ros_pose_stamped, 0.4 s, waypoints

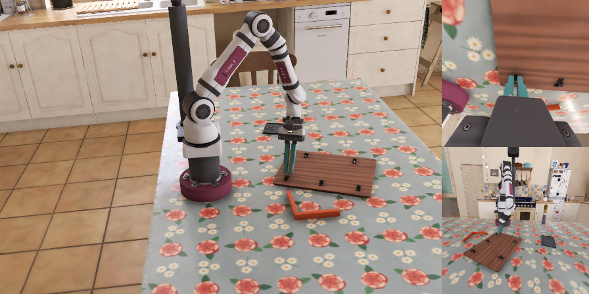R 276 21 34, -15 -35 -92, 92 -40 0, 6. Camera 45 -1306 819, 1 89 -46, 100 -4 -7
pose: {position: {x: 0.2761, y: 0.0211, z: 0.0338}, orientation: {x: 0.820, y: 0.538, z: -0.162, w: 0.108}}
gripper: {position: 0.0061}

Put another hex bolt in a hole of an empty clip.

pose: {position: {x: 0.2751, y: 0.0213, z: 0.0315}, orientation: {x: 0.820, y: 0.538, z: -0.162, w: 0.108}}
gripper: {position: 0.0001}
